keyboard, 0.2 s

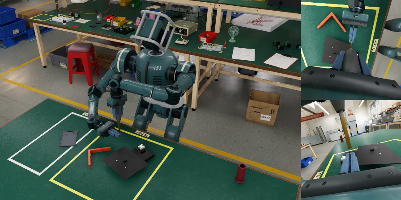R -197 1102 1371, 82 0 -57, -57 0 -82, 3. L -186 947 1360, 0 100 1, 63 0 77, 37. Base. Camera 1202, 0 53 85, 100 1 0

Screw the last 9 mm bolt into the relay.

R> z3 L> a4 f5 w1 x37
